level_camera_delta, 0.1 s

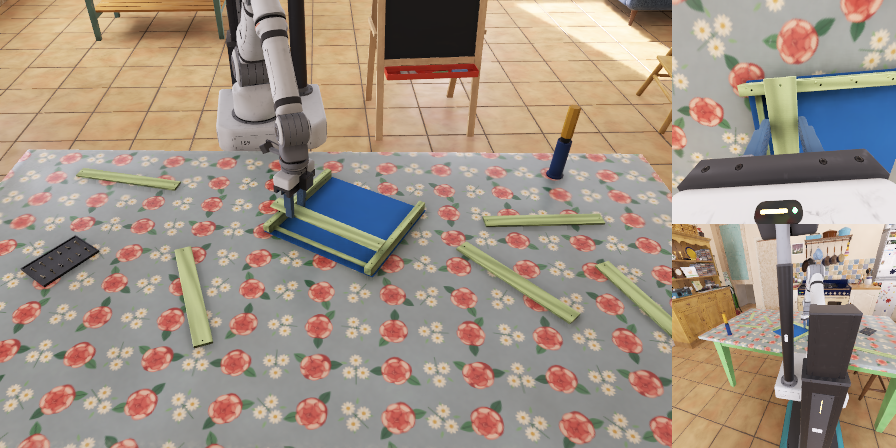R -103 850 1089, -2 100 0, 52 1 86, 39. Base. Camera 1672, 0 64 77, 100 0 0

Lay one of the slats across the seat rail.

R499503500499500499485
